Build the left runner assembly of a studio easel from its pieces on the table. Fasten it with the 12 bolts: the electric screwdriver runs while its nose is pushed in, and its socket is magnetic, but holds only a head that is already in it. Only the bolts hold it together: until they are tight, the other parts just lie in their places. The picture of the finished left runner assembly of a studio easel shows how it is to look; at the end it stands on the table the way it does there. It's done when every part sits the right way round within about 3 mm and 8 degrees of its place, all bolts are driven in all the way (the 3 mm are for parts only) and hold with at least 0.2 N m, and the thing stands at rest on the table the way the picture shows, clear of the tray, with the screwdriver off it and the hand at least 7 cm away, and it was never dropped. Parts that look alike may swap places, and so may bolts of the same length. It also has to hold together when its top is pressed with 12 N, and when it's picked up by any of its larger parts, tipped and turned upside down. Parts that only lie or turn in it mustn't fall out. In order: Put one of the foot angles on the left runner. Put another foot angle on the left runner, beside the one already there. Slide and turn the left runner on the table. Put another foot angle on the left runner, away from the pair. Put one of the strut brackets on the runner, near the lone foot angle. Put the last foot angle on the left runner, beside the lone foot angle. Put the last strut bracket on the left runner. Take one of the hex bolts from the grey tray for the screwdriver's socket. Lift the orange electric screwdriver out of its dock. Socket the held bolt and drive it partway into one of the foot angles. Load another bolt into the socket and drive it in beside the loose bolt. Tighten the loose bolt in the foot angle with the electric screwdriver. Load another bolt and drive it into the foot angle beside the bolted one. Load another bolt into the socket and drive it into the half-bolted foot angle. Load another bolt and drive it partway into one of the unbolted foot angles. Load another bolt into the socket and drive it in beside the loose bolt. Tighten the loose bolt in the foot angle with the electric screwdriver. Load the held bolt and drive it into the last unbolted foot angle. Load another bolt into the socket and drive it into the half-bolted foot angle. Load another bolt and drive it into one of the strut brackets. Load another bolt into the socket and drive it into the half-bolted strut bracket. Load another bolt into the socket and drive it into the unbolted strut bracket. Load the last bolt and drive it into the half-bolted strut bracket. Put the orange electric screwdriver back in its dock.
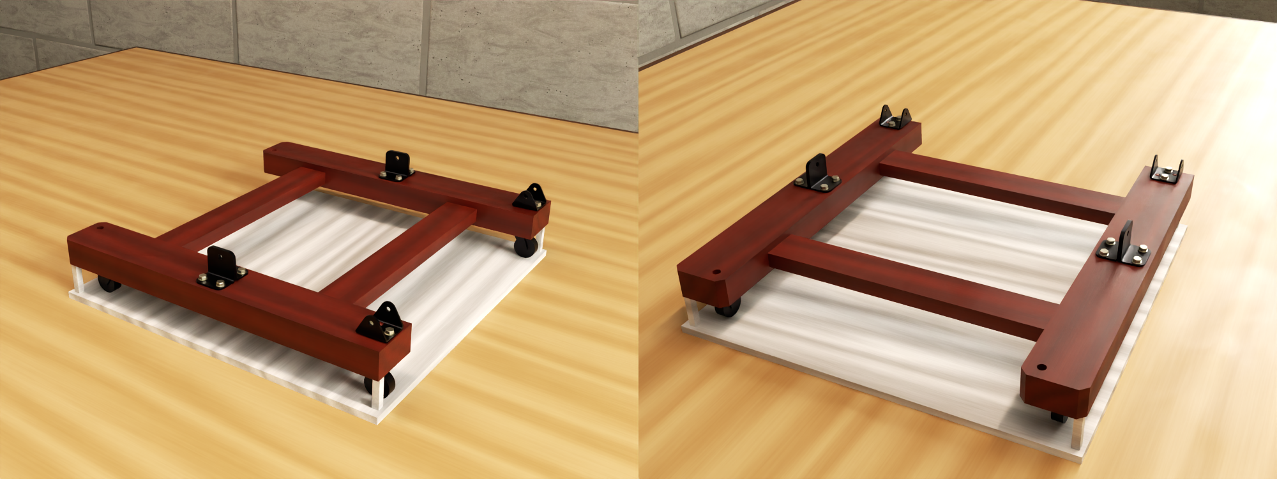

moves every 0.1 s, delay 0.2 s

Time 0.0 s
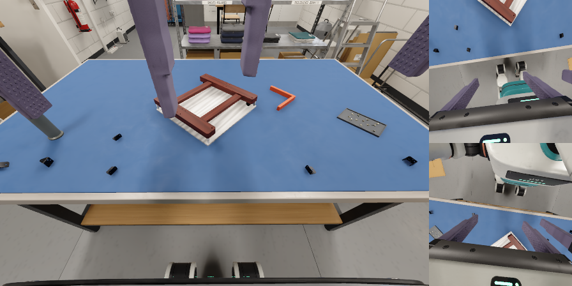C549 R525515285500600500400500500128e590483274 L470525283500600500600500501128e404493280

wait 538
R500499500 L500499500
R500495500 L500495500
R500489500e500488500 L500489500e500488500
R500482500e501479500 L500482500e499480500
R500476500e502474501 L500476500e499474501
R500472500e501471501 L500472500e499471501
R500469500e501467502 L500469500e499467501
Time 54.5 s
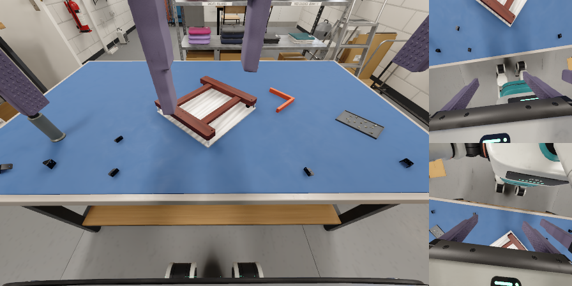C549 R525514285500600500400500500128e590482274 L470524283500600500600500501128e404492280

R500469500e502465503 L500468499e498466503
R500470500e504464505 L500470499e497466505
R500473500e504466507 L500473500e497468506
R500477500e505470510 L500478501e496472508
R500483500e505476511 L500484501e496478509
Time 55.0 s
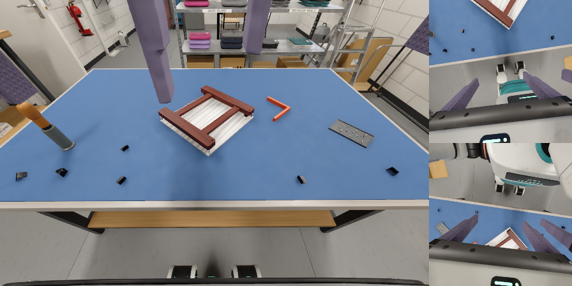C549 R525511285500600500400500500128e589480272 L470520283500600500600500501128e405490278

R500491500e505484511 L500492500e496485509
hold
L500500500
hold
hold
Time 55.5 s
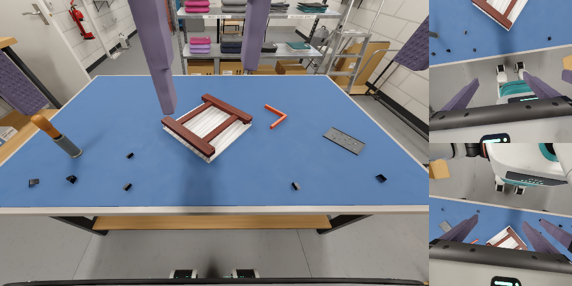C549 R525514285500600500400500500128e590482274 L470524283500600500600500501128e404492280

hold
Re501497496
hold
hold
hold
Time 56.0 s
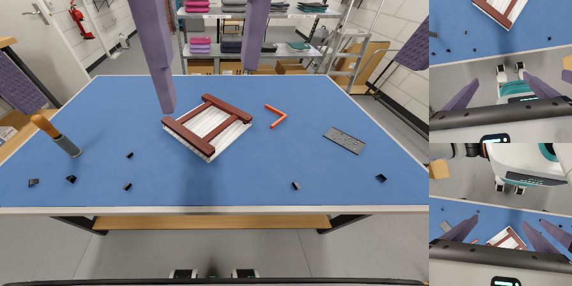C549 R525514285500600500400500500128e590482273 L470523283500600500600500501128e404492279

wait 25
L498501500500499500500e497498497
L494504501500497500500
L487509503500494500460e485500489
L478515505500490500460e474501480
L469520506500486500460e467502472
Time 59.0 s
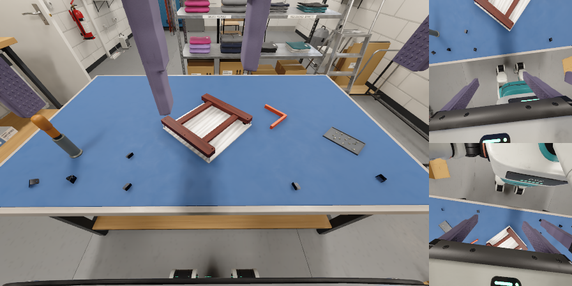C549 R525514285500600500400500500128e590481273 L468525284500600500600500504128e403492279

L462525508500483500500e463506467
L458528509500481500500e464514470
L457528509500480500460
L456528510500480501460
L456528510500480501469
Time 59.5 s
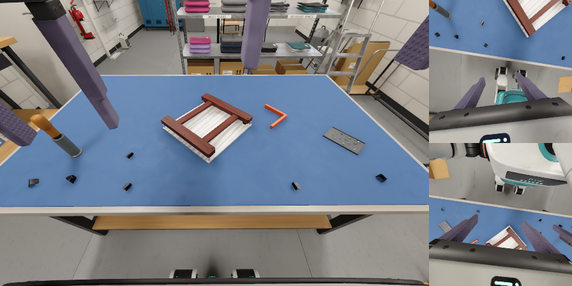C549 R525514285500600500400500500128e590481273 L449538288501600499594500534083e385495264

L457529510500481501500e475528477
L457529509500481501500
L457528509501480501500
L457528509501480501500
L457528509500480500500
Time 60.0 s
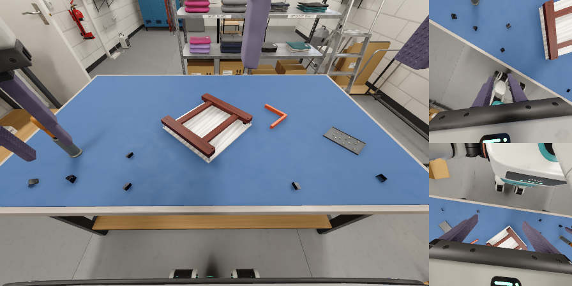C549 R525514285500600500400500500128e590481273 L426553293500600499575500566041e371511252

L457528509500480500500
L457528510500480501500
L458527510501481501500
L458527510501481501500
L457528510500480501500
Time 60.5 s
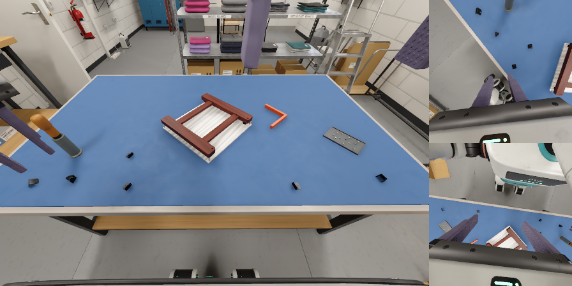C549 R525514285500600500400500500128e590481273 L402569298501600499545500589041e364526240

L457528510500480501500
L457528510501480501500
L457528510501480501500
L457528510501480501500
L458528510501480501500
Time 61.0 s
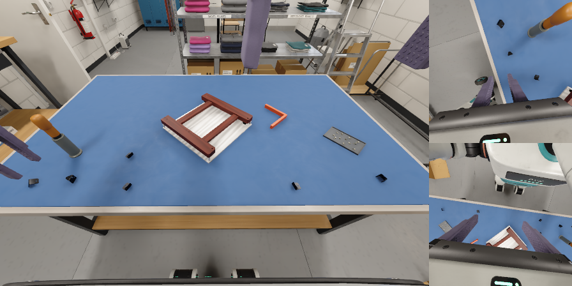C549 R525514285500600500400500500128e590481273 L379585303501600499508501600041e362533232

L457528510501480501500
L457528511501481500500
L458528511501481500500
L459528511501480501500
L459528512500480501500e503494522
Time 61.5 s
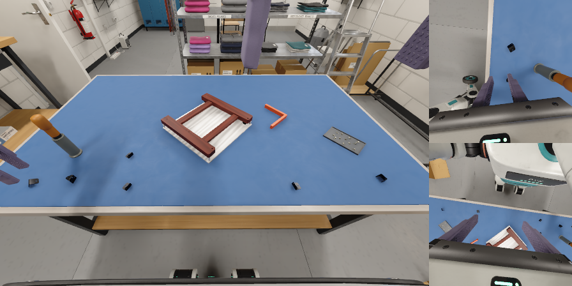C549 R525514285500600500400500500128e590481273 L356601308501600499471501596041e362535233

L462527512501482501500
L468525511501485501500
L476523508501489501500
L486518507501494501500
L493514504501497501500
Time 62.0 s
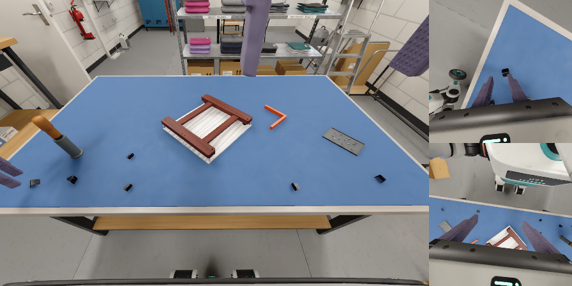C549 R525515285500600500400500500128e590482273 L335617312501600499441502581041e364535245

L498509503
L500505502
hold
hold
L500500500
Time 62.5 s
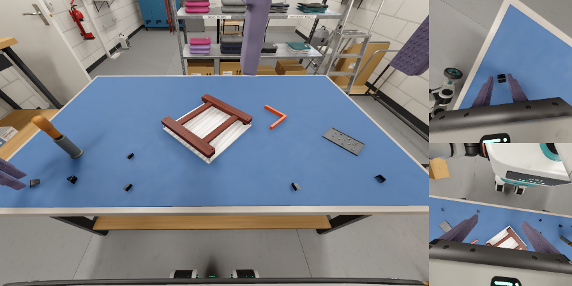C549 R525515285500600500400500500128e590482273 L333623313500600500438501578041e365537249

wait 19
L500501500
L499503501
L499507501
L499512501
L499515500
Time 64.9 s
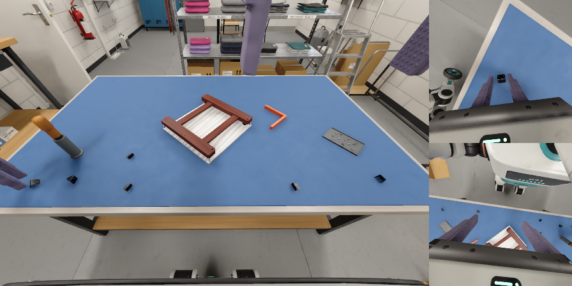C549 R525515285500600500400500500128e590482273 L332624314500600500438500579041e365537250

L500513500
L500508500
L500504500
hold
L500500500
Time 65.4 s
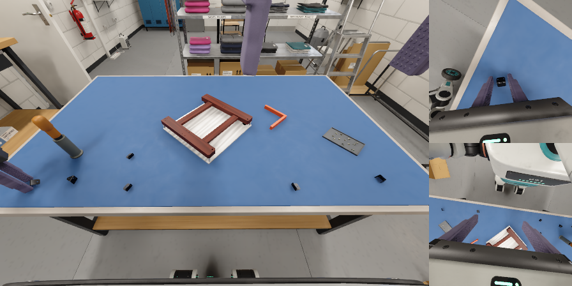C549 R525515285500600500400500500128e590482273 L332630314500600500438500578041e366539252

L499500500500500500460
hold
L500500500
hold
hold
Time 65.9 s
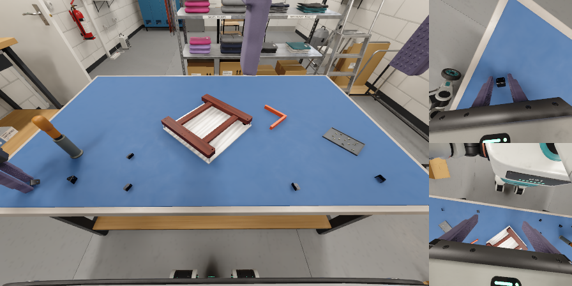C549 R525515285500600500400500500128e590482273 L332630314500600500438500578041e366539252

hold
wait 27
L500499500
L500496500
L501490500
L502482501
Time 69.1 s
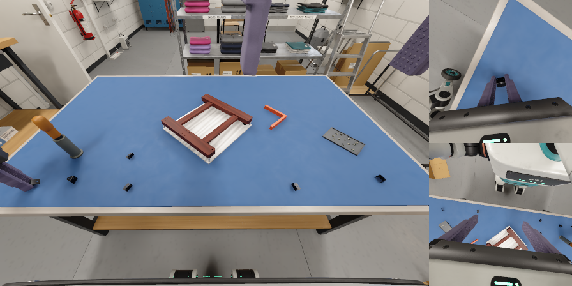C549 R525515285500600500400500500128e590482273 L332630314500600500438500578025e366539252

L504474501500500499500
L507466501500500497500
L511459501500501497500
L514455501500501496500
L517456501500501495500
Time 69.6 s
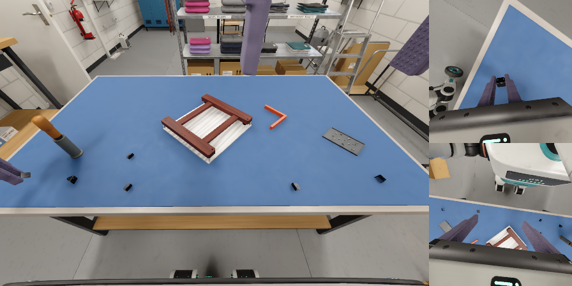C549 R525515285500600500400500500128e590482273 L335616314503600500438501579025e365536248

L523461502500501494500
L530469502500501493500
L538478503500502490500
L545486505501502487500
L551494505501502486500
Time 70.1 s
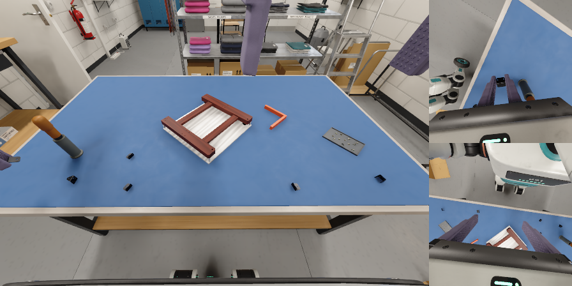C549 R525515285500600500400500500128e590482273 L347595315513599501440507580025e364532244

R499501501 L554499504502502485500
R497505503501501502500e503500498 L556500505502502485500
R494512507501501504460e508500495 L556499505502502485500
R490520512502502506460e511501494 L556498505502502485500
R486528517503503509460 L555498505502502484500
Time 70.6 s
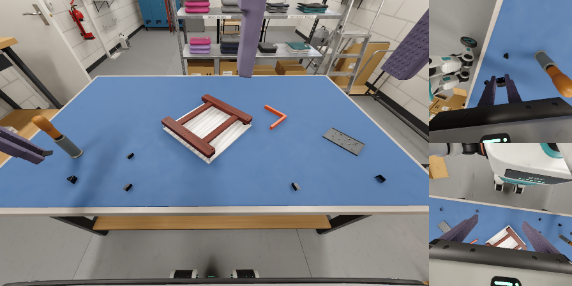C549 R524517286498600500400498501128e591482273 L376592318538593503447519583025e364533242

R482535521504504511500e515516505 L554498505503502484500
R480539524504505513500 L554498506503502485500e500499501
R479539524504505513460e516526513 L554498506503502485500
R479540524504504514460 L555498506503502485500e501501505
R478541525504504514460 L555499505503501485500
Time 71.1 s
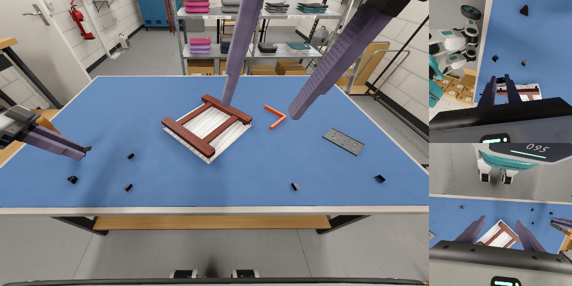C549 R515535297480598507402480507078e598488274 L405591320562579504457529586025e364535242

R478539524504504514467 L555497505503501485500
R478539524503504513500 L555498505503501485500
R478539525503505514500 L554497506504501485500
R478539525503505514500 L553496506504501485500e504504515
R479538524503504514500 L553496505504501485500
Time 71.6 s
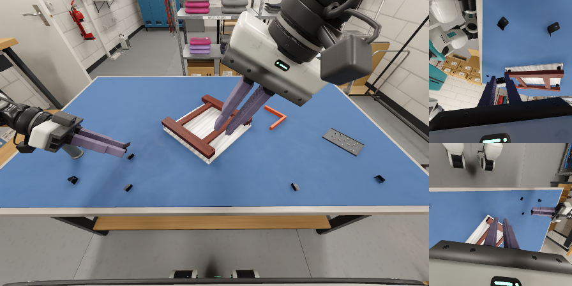C549 R503557310458589515411456512014e604503281 L435590323581559505469535588025e365536247

R480538524503504514500e503528508 L553496506504500486500
R481537523503504513500 L552499505503500486500
R481534521502503511500 L550504505503501486500
R482530518502502509500 L545510505503500487500e513518523
R485523514501502506500 L536514505503499490500
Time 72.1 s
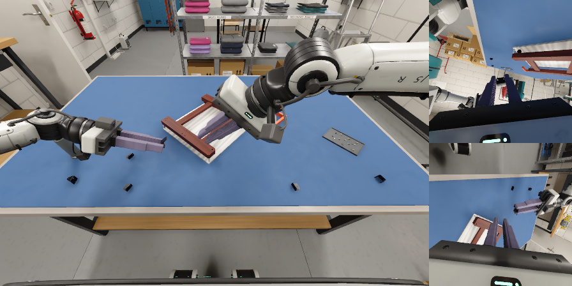C549 R491577323438576522426435516014e605518287 L464588325594535506480536591025e368540256

R489516510 L527515503503499493500
R492510505 L517512502502500495500
R496505503 L509509501
L504504500500500499500
R500500501 L501501500
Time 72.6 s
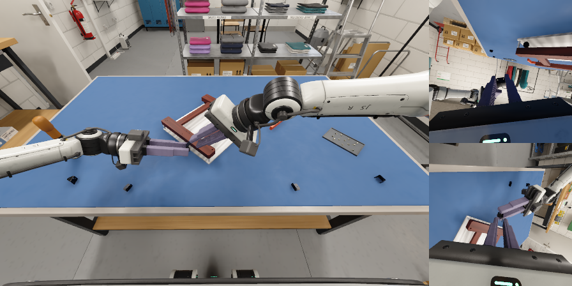C549 R485587328434571524431430517014e601526291 L479595327598520507486535593025e375550265

hold
hold
R500500500
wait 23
R499501500
R498502501
R496503502
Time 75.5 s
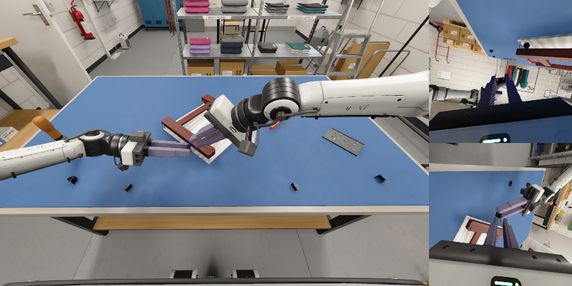C549 R485588328434571524431430517014e601527292 L480595327598520507486535593025e375552266

R494505503
R493507503
R493508502
R494507502
R496504502501500501500
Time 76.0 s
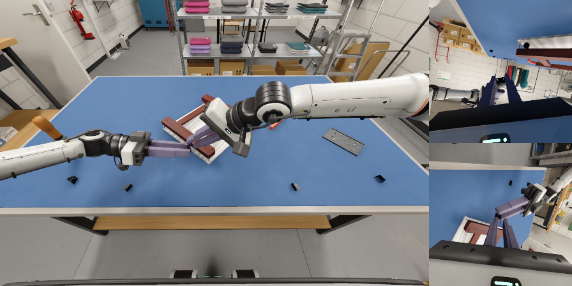C549 R482590329434571524431430517014e598528293 L480595327598520507486535593025e375552266

R498502501
R499501500500500500500
hold
hold
R501500501500500500486
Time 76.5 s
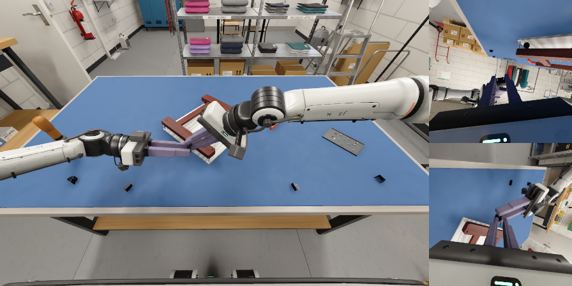C549 R480592330433570525431429516014e596530294 L480595327598520507486535593025e375552266

hold
R500500500
hold
hold
hold
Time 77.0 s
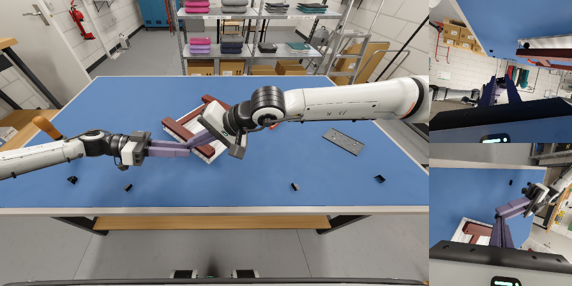C549 R480592330433571525431429516001e596529294 L480595327598520507486535593025e375552266

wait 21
L500500500500499500514
L500500500500499500509
hold
hold
hold
hold
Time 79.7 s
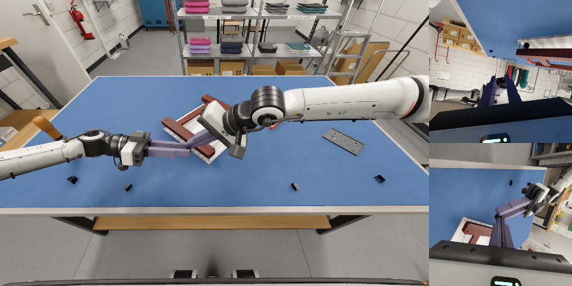C549 R480592330433571524431429516001e596529294 L480595327598520507486535593025e375551266

hold
L498500500
L494499500
L490496498
L487492495
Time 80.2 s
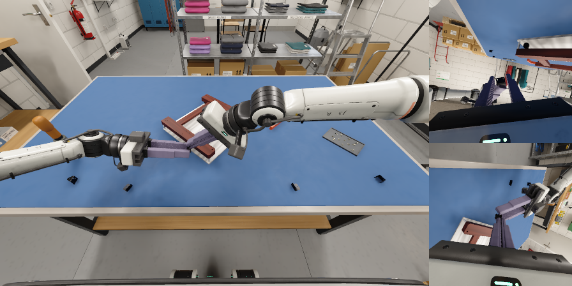C549 R480592330433570525431429516001e596529294 L479595327598520508486535593034e375551266

R500500503501499499500 L486489492
R499501506503497498500 L488487490
R497503511507494495500e490494504 L492488490500501500500
R495505517511491493500 L497490491e495493493
R493507525514488490500 L499493494
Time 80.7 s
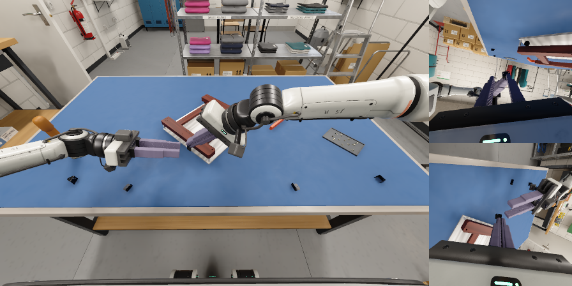C549 R480592332434571525429430512001e596529295 L473590323598520508485535593034e371548260

R492508530517485488500 L500497498
R492509532518483486500
R492509532518483486500
R491508532517482486500
R491508533517482485500
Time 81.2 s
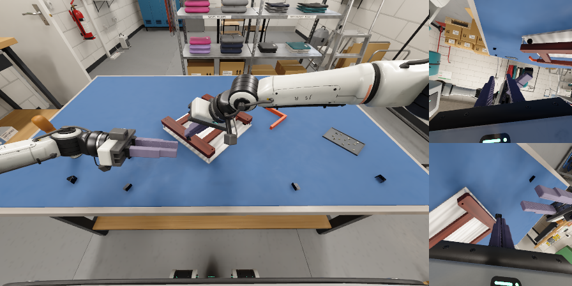C549 R476596347443576530418449473001e584526299 L472587321598520507486535593034e369546258

R491508532517482485500
R492509531516482485500
R493510528513484486500
R493511523511487489500
R496514516508491492500
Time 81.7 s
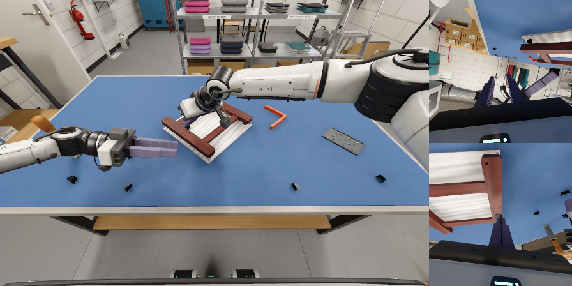C549 R471601364453581536425486435001e568529303 L472587321598520507486535593034e369546258

R498515510505495495500
R499515505503498498500
R499514502
R501511501
R501507500500500500500
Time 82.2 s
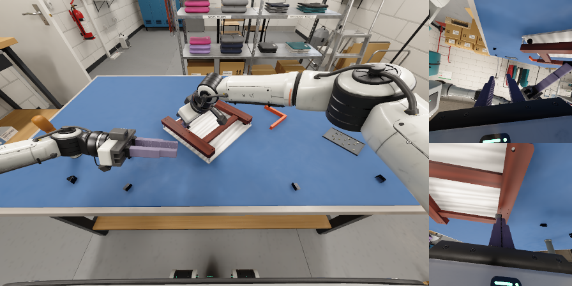C549 R469608371458582539433501425001e558534304 L472587321598520507486535593034e369546258

R500503500
hold
hold
hold
hold
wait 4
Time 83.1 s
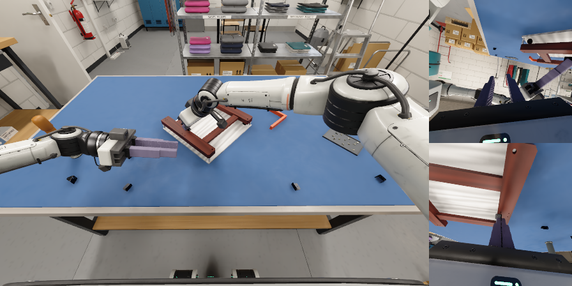C549 R469611371458582539433501425001e558536304 L472587321598520507486535593034e369546258

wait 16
R501502500
R501503500
R501505500
R501506500
R500505500
R500503500
hold
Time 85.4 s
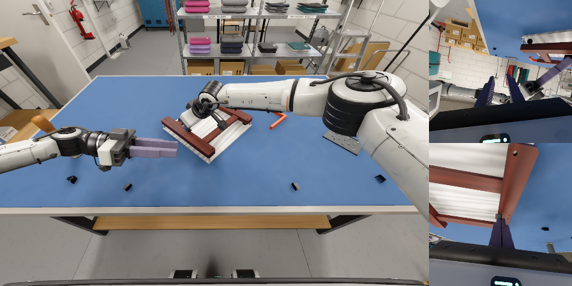C549 R470613371458582539433501425001e558537304 L472587321598520507486535593034e369546258

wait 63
R500501500500500500514
R500501500500500500511
hold
hold
hold
hold
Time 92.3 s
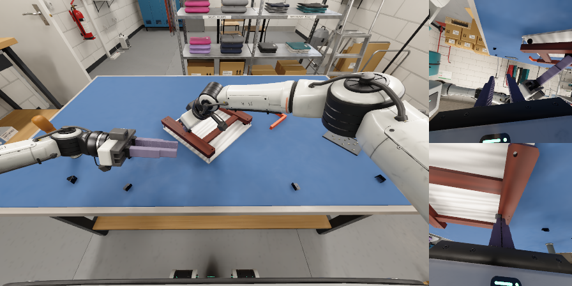C549 R470614371458582539433501425006e558537304 L472587321598520507486535593034e369546258

R499498500
R500495500
R500491500
R502486500499501500500
R505483497498503500500
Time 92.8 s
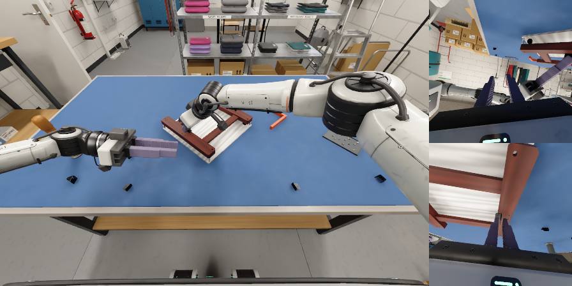C549 R470612371458582539433501425012e558537304 L472587321598520507486535593034e369546258

R513483493495507501500
R522489488492511502530e519482499
R531496482489516503500
R538502477486521503500
R543506475484523503500
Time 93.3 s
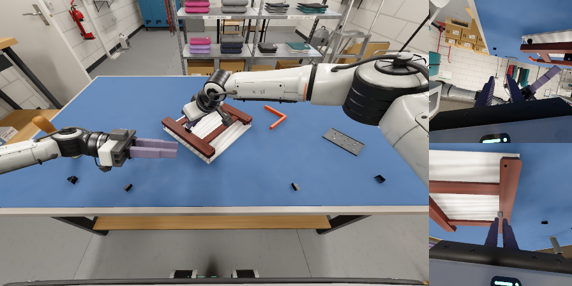C549 R477606367461584537424493435012e564531303 L472588321598520507486535593034e370546258

R545507474484524503500
R546507472485526503500
R546507472485526502500
R545508472486526501500e529491487
R545508473486527501500
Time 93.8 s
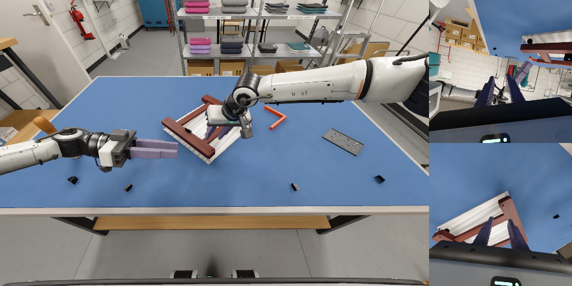C549 R501609352470591528405475480042e582525300 L472588321598520507486535593034e370546258

R545508473487527500500
R546507473487527499500
R546507473488527499500
R546507473489528499500e526495482
R547507474490528498500
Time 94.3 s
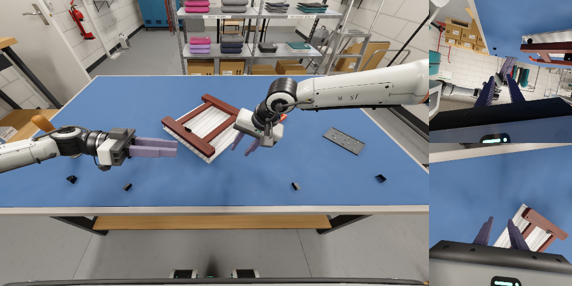C549 R526612337481596518410475535042e598520292 L472587321598520507486535593034e369546258

R547507474490528497500
R546507474491528497500
R544507473491528496500
R542507473492527496500e523509478
R539507476494525496500
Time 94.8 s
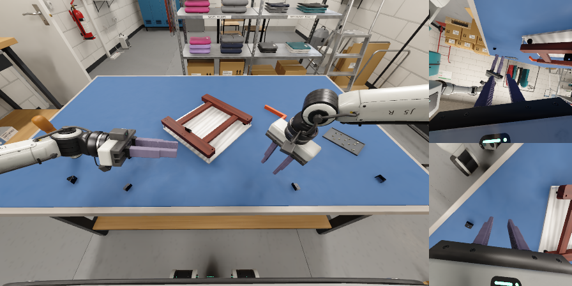C549 R551616323491599508441488580042e613520280 L472587321598520507486535593034e369546258

R533509481495520496500e516512481
R524511486496515497500
R515512492497509498500e506511494
R508510496499504498500
R502509499
